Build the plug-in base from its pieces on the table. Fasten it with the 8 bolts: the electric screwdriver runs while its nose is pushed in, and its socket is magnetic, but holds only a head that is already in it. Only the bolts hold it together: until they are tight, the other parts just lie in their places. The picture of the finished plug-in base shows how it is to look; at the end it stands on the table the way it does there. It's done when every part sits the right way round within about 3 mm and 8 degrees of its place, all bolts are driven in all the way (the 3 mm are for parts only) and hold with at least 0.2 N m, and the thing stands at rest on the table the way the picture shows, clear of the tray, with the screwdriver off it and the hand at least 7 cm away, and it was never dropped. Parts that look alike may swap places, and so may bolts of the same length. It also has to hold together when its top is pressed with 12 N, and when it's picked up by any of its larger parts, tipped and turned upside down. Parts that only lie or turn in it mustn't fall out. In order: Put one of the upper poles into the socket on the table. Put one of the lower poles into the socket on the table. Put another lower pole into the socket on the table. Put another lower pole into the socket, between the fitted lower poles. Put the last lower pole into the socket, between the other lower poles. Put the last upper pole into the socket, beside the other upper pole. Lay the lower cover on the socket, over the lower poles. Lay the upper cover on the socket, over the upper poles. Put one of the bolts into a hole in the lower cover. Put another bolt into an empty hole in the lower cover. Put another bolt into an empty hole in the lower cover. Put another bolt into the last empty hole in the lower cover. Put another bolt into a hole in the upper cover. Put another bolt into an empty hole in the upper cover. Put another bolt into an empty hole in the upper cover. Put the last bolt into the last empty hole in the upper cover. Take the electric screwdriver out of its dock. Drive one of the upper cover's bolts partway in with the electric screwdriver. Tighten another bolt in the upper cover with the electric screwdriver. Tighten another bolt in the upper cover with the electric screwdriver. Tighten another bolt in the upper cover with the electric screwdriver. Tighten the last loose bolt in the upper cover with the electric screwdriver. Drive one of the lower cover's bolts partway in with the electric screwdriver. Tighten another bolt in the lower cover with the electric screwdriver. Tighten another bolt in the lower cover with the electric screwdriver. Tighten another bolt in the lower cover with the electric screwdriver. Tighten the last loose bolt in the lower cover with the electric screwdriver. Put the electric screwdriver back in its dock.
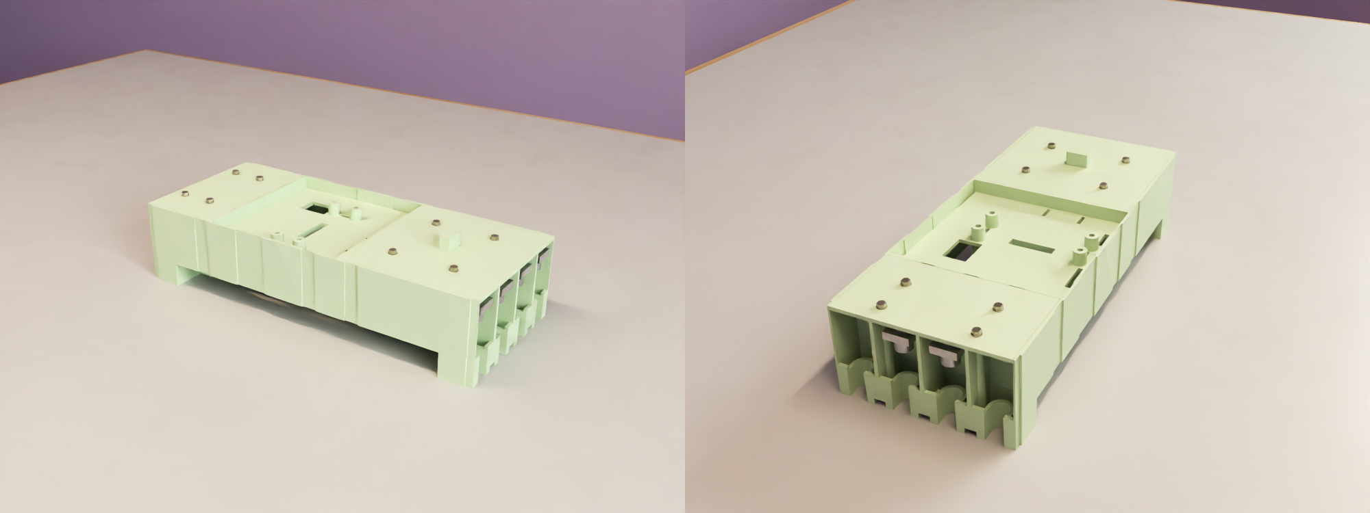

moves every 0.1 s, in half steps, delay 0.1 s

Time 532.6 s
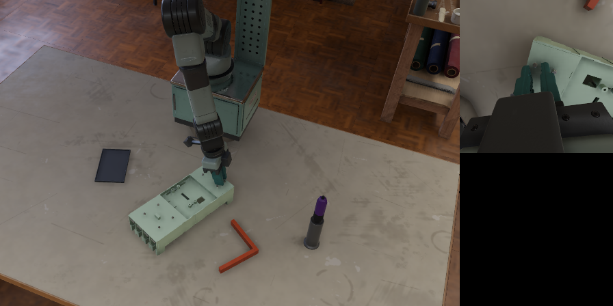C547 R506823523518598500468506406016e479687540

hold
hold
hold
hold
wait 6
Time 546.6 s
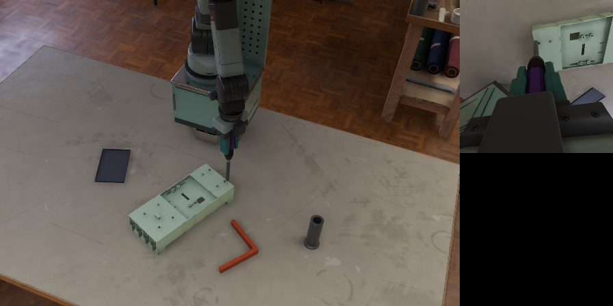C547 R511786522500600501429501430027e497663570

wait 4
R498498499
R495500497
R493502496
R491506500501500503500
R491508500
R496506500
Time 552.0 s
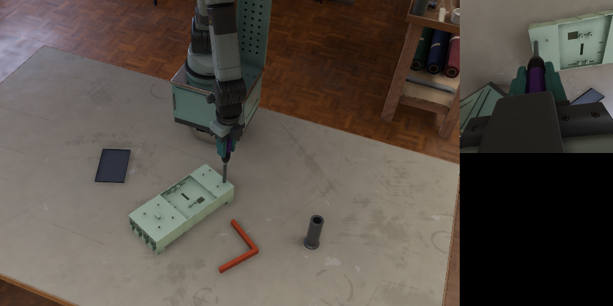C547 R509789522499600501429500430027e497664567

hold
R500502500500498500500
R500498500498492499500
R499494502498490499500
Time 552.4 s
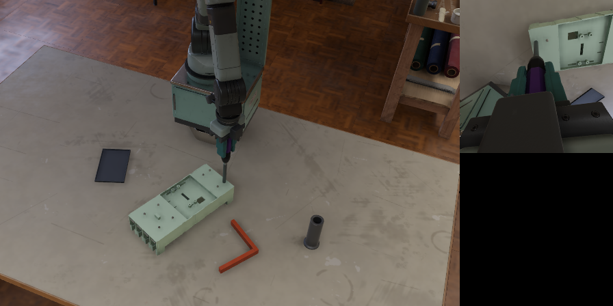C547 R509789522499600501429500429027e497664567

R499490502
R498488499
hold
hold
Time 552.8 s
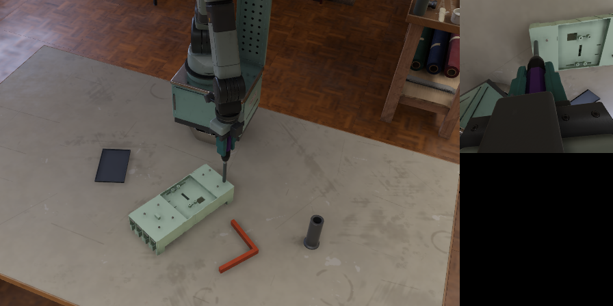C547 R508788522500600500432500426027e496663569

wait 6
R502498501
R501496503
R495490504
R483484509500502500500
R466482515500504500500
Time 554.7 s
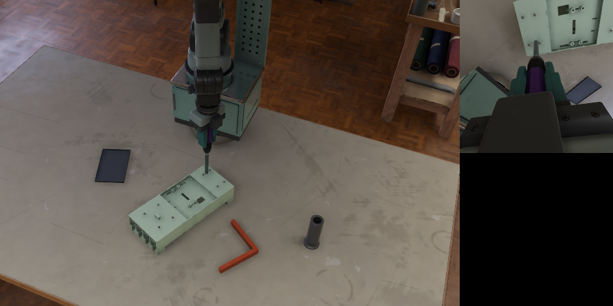C547 R495787529499600501429500430027e491661575

hold
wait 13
R496498503
R492500502
R487502499
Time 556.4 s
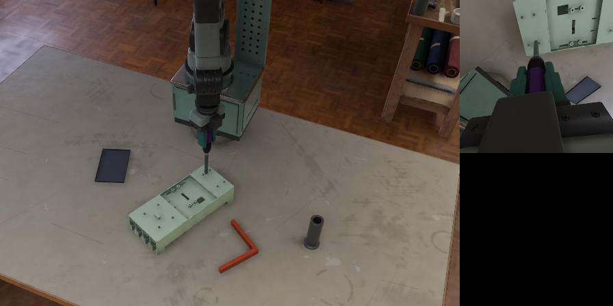C547 R494786529499600501429500430027e491661575

R485506498
R491506500
R497506501498500499500
R500504500
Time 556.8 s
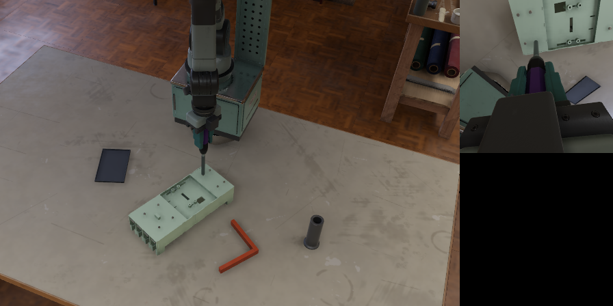C547 R492788529499600501429500430027e490661574

hold
R499504502
R499506502
R501508503
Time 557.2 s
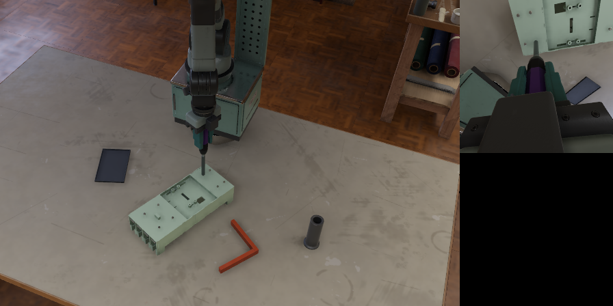C547 R492788529500600500429500430027e490661574

R501508503
hold
hold
hold
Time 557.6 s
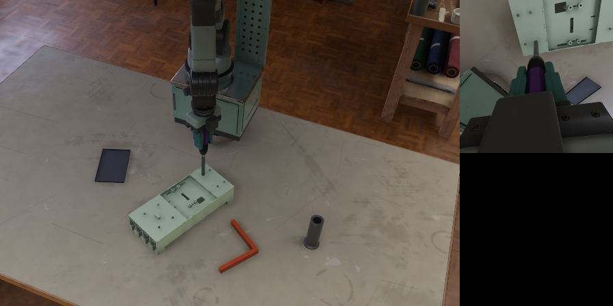C547 R492789529500600500429500430027e490661573

hold
hold
hold
hold
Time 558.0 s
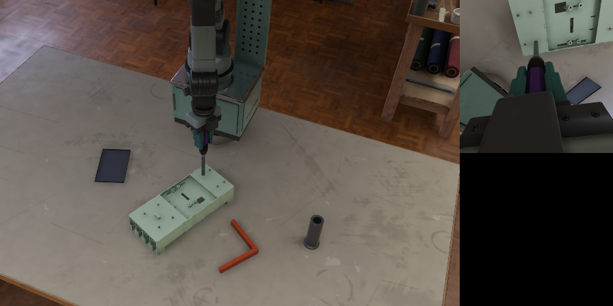C547 R492789529500600500429500430027e490661573

hold
hold
R500506500
R500508500
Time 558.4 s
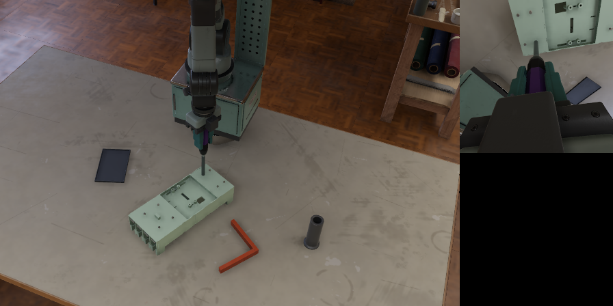C547 R492789529500600500429500430027e490661573

R500508500
R500508500
hold
hold
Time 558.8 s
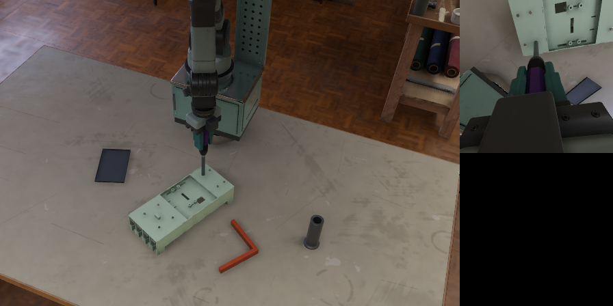C547 R492789529500600500429500430027e490661572

hold
R502506501
hold
R502508501500500500500
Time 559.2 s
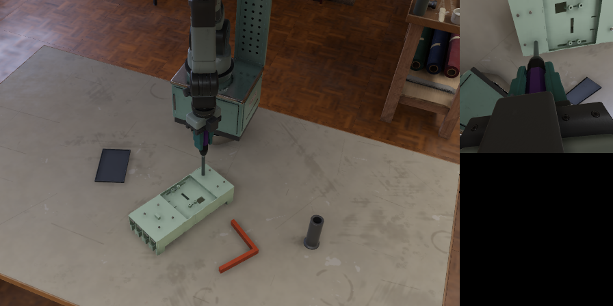C547 R492789529500600500429500430027e490662572

hold
hold
R501506498
hold
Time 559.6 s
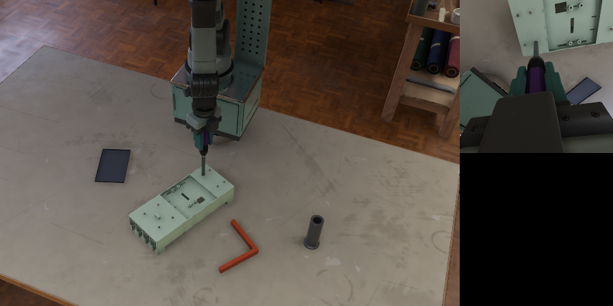C547 R492789529499600500429500430027e490662572

hold
hold
R499506502
hold
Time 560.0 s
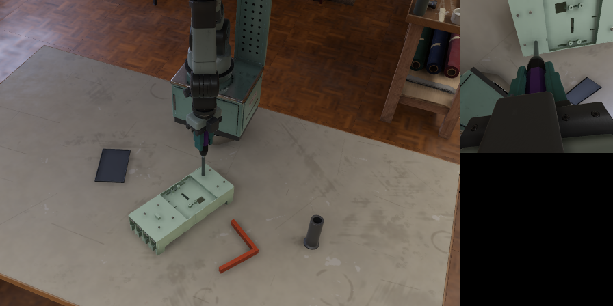C547 R492790529499600501429500430027e490662572

R502506501
hold
hold
R500506500
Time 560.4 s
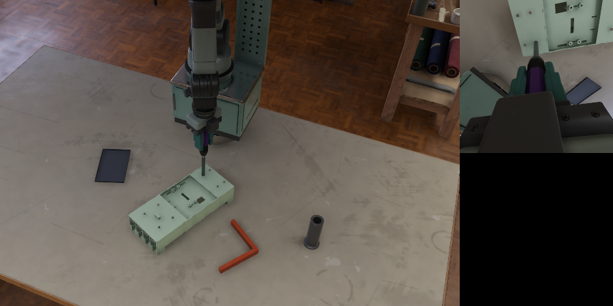C547 R492790529499600501429500430027e490662572

hold
hold
hold
hold
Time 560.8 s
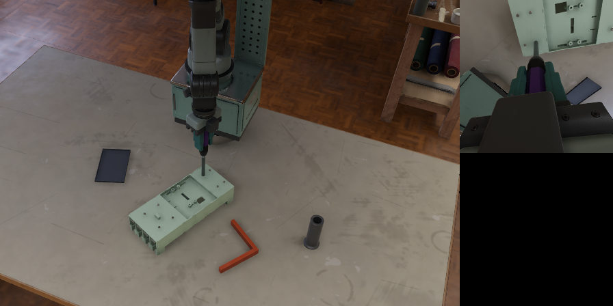C547 R492790529499600501429500430027e490662572

hold
R500506500
hold
hold
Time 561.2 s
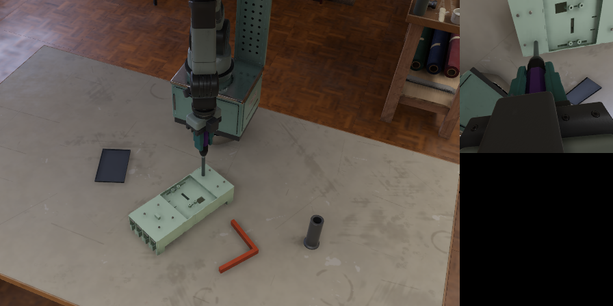C547 R492790529500600501429500430027e490662572

R500508500
hold
hold
hold
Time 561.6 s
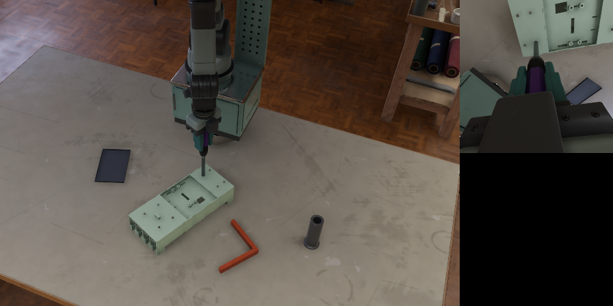C547 R492790529500600501429500430027e490662571

hold
hold
hold
hold
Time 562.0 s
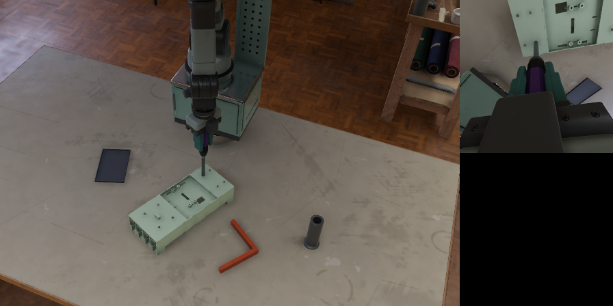C547 R492790529500600501429500430027e490662571

hold
hold
hold
hold
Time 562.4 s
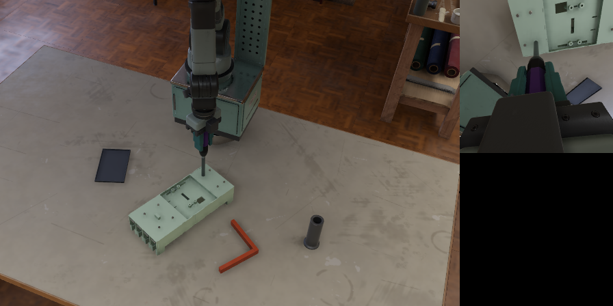C547 R492790529500600501429500430027e490662571

R501502498500498500500
R502496501500492500500
R502492501498490499500
R502490501
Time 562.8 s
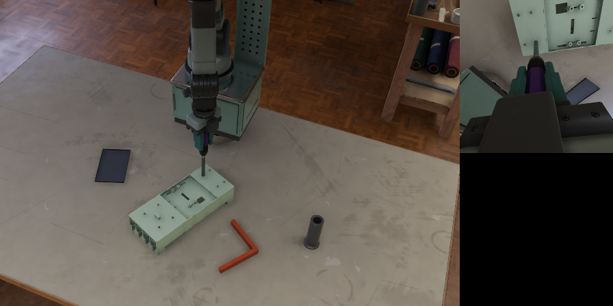C547 R492789529499600501431500427027e490662572

R501488498
hold
hold
hold
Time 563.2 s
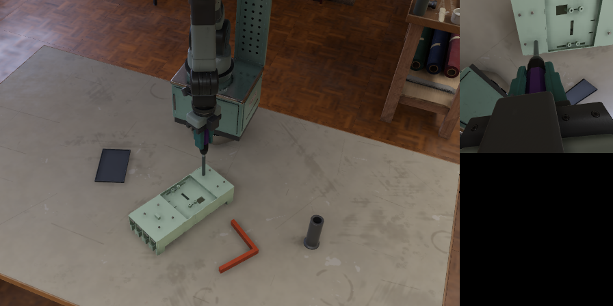C547 R492788529500600500432500426027e489661573

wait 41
R499500502
R499496502
R501488503
R506482506500502500500
R511484513500506500500
R515490515500508500500
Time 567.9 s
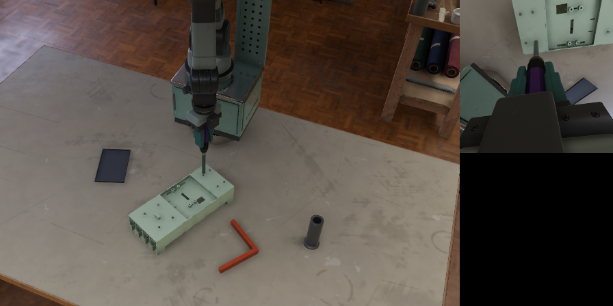C547 R492786529500600500432500427027e490660576

R513500514500506500500
R510504508500504500500
R505506503
hold
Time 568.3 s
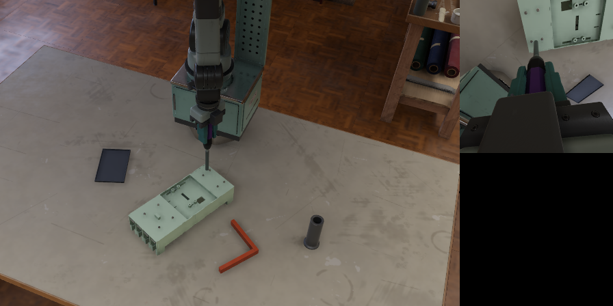C547 R495786532500600500429500430027e491659578

hold
hold
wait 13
R503500504
R505502507
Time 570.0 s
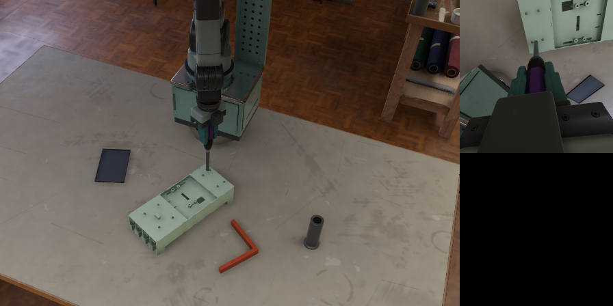C547 R495786532500600500429500430027e491660577

R509506509
R507508508
R504508505
R501506503
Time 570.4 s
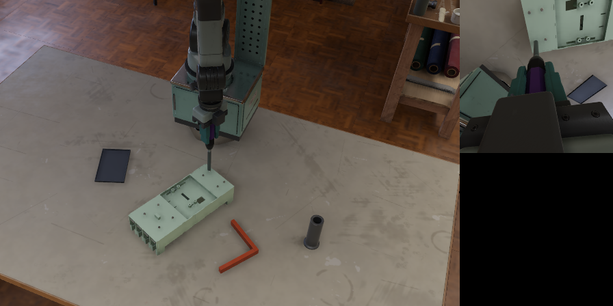C547 R497787534500600500429500430027e492660577

hold
R501506503
R502506501
R502508501
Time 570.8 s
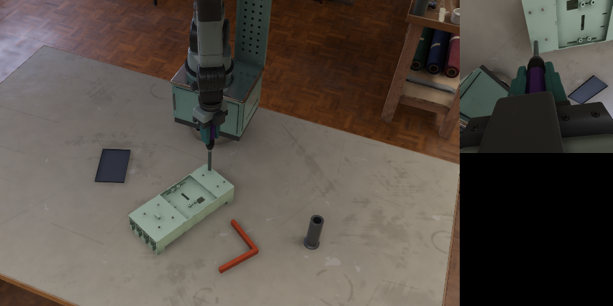C547 R497788534500600500428500430027e492660577

hold
R500508500
R500506500
hold
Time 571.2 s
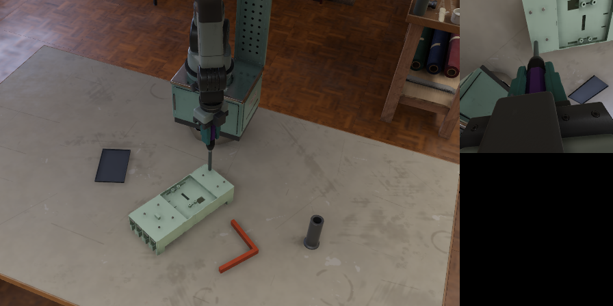C547 R497789534500600500429500430027e492660576

hold
hold
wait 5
R501506503
R501510503
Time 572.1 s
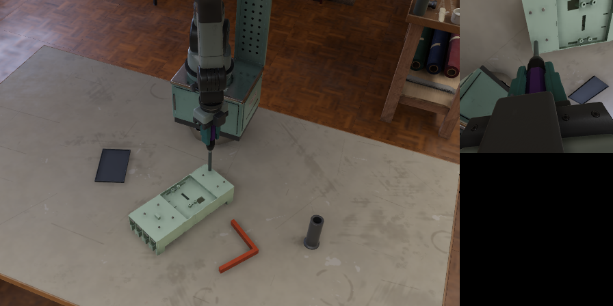C547 R497789534500600500428500430027e492660576

hold
R500508500
R500506500
hold
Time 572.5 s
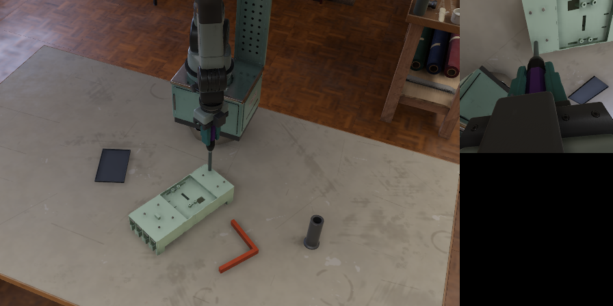C547 R497789534500600500429500430027e492660575

hold
R498506499
hold
hold
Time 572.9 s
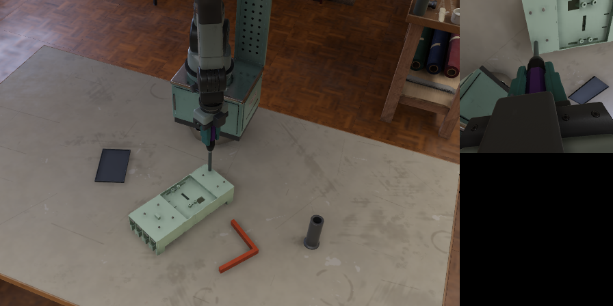C547 R497789534500600501429500430027e492660575

R500506500
hold
hold
hold
